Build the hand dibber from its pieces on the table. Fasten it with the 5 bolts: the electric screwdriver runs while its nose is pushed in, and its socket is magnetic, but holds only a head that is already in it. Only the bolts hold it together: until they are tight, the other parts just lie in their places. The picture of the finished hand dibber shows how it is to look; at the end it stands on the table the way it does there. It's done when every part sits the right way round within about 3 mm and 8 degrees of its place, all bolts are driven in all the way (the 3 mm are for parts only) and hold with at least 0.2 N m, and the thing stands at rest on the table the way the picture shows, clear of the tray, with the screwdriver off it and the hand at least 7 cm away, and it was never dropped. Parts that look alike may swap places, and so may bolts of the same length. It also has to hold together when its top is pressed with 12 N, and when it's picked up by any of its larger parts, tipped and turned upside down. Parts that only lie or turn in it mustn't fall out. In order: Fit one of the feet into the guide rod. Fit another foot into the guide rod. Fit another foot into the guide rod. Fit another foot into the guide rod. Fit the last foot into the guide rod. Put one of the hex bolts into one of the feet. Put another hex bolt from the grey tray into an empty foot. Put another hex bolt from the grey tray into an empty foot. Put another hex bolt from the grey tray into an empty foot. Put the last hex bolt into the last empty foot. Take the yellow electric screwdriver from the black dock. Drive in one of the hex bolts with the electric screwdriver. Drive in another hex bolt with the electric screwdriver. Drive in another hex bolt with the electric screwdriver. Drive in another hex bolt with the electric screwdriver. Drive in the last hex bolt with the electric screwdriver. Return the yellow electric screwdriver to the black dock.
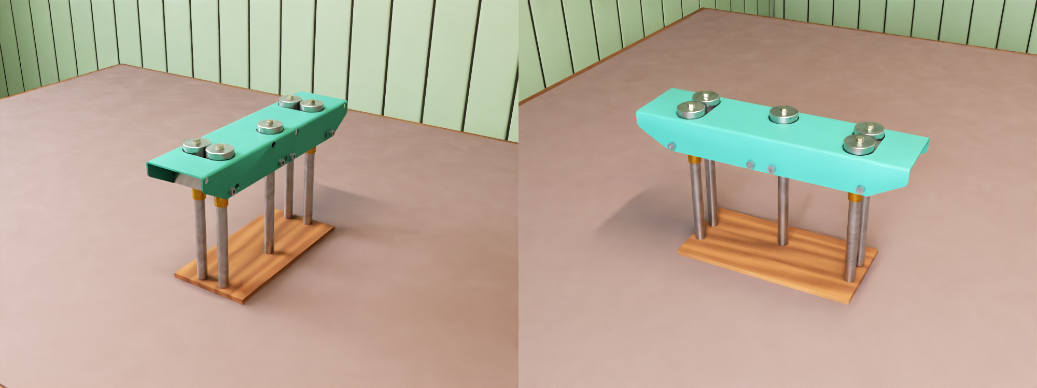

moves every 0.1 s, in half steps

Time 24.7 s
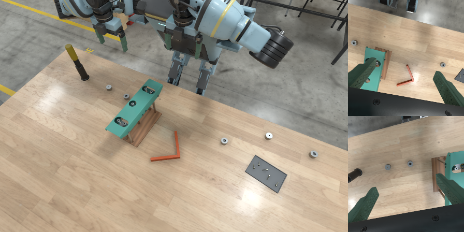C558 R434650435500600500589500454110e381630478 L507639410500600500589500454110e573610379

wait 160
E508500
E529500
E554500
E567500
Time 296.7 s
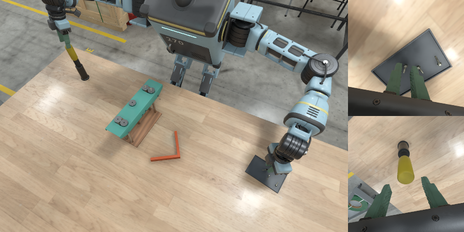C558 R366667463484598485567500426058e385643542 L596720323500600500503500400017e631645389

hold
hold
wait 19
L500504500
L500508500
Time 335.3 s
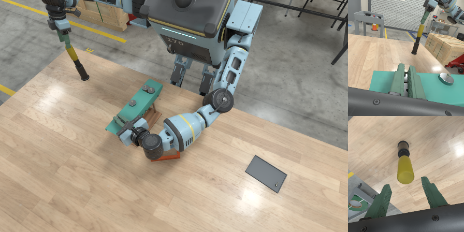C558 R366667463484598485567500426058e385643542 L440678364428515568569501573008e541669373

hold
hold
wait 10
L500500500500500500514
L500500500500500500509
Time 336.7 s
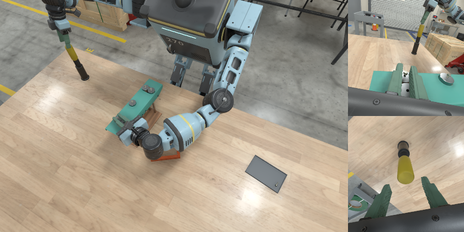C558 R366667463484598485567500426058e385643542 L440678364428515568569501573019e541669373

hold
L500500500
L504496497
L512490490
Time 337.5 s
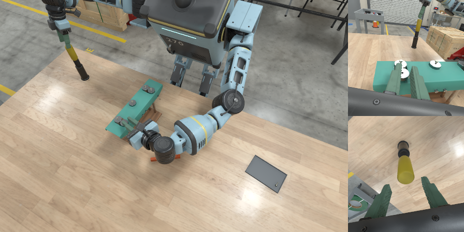C558 R366668463484598485567500426058e385643542 L453676356429523567570510571017e550667369

L595512464463508499500
L593518466463508499500
L593522466463510497500
L591522467463512497500e562478493
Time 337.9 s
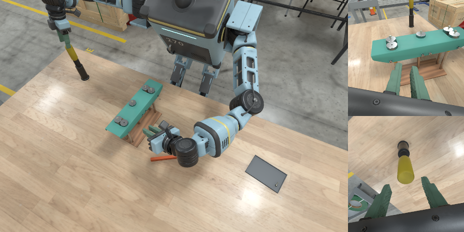C558 R366667463484598485567500426058e384644542 L473680349434542562574528561017e566665365

L591522467463514497500
L591522467465514496500
L592526469467516496500
L592524471467518496500
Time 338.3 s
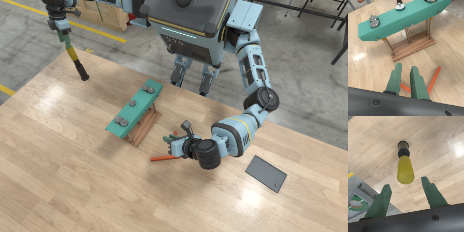C558 R366667463484598485567500426058e385643542 L493685342441559555581540543017e578661365

L595526472464518494500e560484503
L595524472466518494500
L594522470468520494500
L592520469468520494500
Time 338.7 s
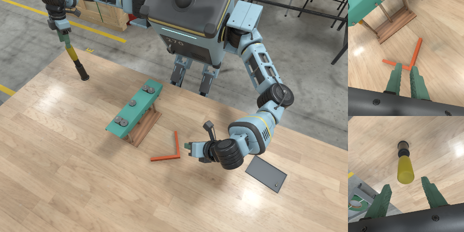C558 R366667463484598485567500426058e385643542 L514690335451574546587545521017e591658366

L592524469468522492500
L594524468470522491500e545484512
L595524466470524489500
L597524466470524489500
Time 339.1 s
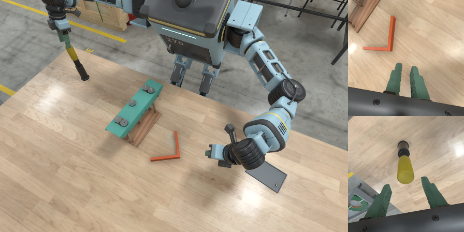C558 R366667463484598485567500426058e385643542 L534695328463586534591541495017e600656369

L598526468472524489500
L600524467473524489500
L598522470475526486500
L598522470475526486500
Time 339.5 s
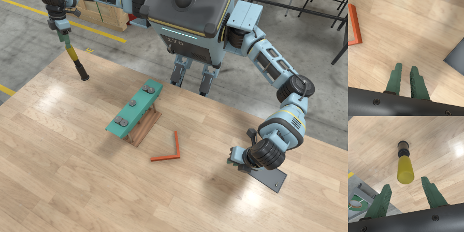C558 R366667463484598485567500426058e385643542 L555700322476595522591530471017e609655373

L596522470475526484500e538488519
L596522468477526484500
L595522466477528484500
L593528464479528484500
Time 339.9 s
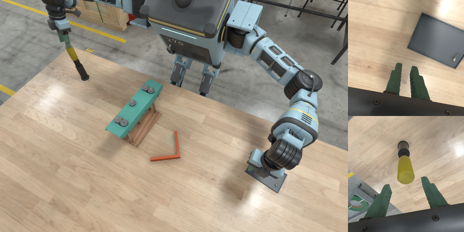C558 R366667463484598485567500426058e385643542 L576705315490599509585513449017e617653377

L591530467480528481500
L591532467480528479500
L586538470482524481500
L576546474485520485500
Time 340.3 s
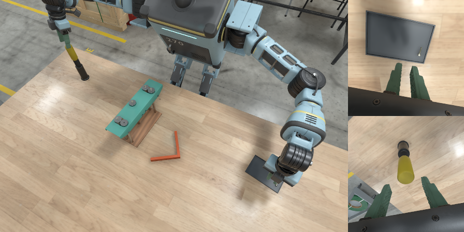C558 R366667463484598485567500426058e385643542 L595712308504600496574494433017e622654380

L555546480490514490500
L526540489495506495500e502502502
L507528497498502498500
hold
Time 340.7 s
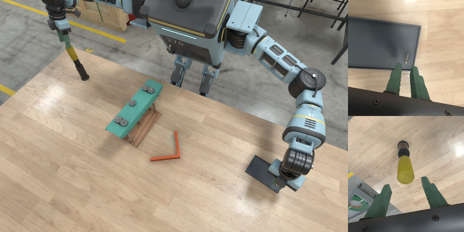C558 R366667463484598485567500426058e385644542 L600720306508599492571489430017e623655381

hold
hold
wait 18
L500504500
L500508502
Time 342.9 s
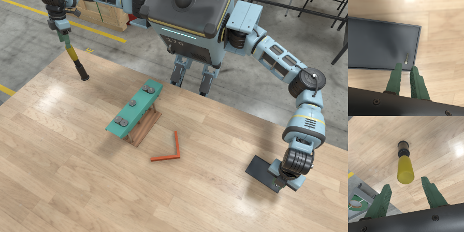C558 R366667463484598485567500426058e384644542 L600720306508599492571489430017e623655382

L500514502
L502522500502502500500
L502524500
L502518500500502500500
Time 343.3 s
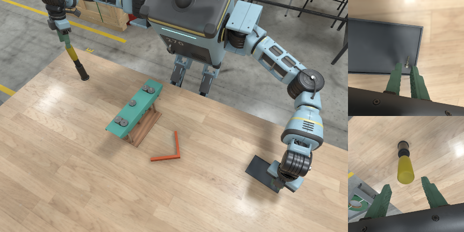C558 R366667463484598485567500426058e384644542 L600724306508599493570490429017e622657381

L502510500
hold
hold
L500500500500500500483
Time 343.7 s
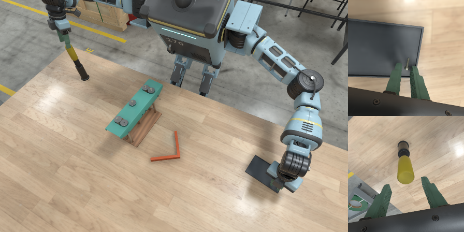C558 R366667463484598485567500426058e384644542 L600725306508599493570489429017e622657381

hold
hold
hold
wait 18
L500494500
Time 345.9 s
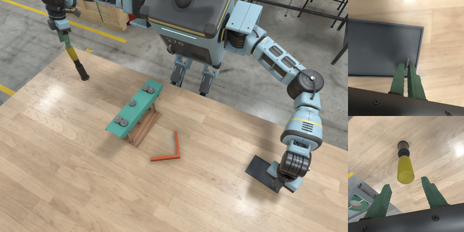C558 R366667463484598485567500426058e384644542 L600725306508599493570489429008e622657381

L498482500
L489468504500502502500
L466454512501506508500
L437448522503510516500
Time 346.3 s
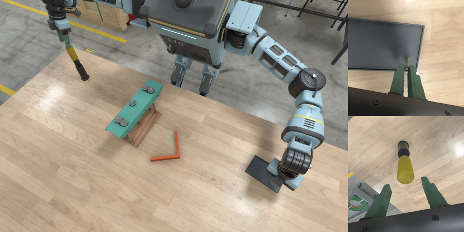C558 R366667463484598485567500426058e384644542 L597719307505600493568491428008e623655382

L411448527504516524500
L398452531503518528500
L392458534504520530500
L393462536502520530500e500494498
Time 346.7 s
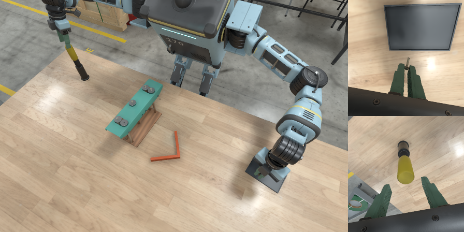C558 R366667463484598485567500426058e384644542 L577709313486599495559505420008e624654382

L391464537502520532500
L391464539500518533500
L389464539498518531500
L389462539498518531500
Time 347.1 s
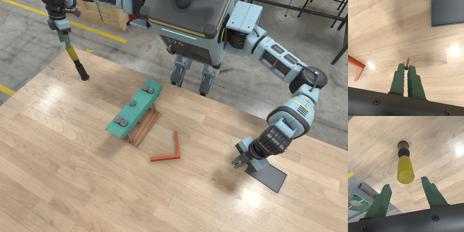C558 R366667463484598485567500426058e384644541 L553701322463593498545516412008e623654381

L389462537498518531500
L391464537496518531500e481504487
L393464536494518534500
L395466538494516534500
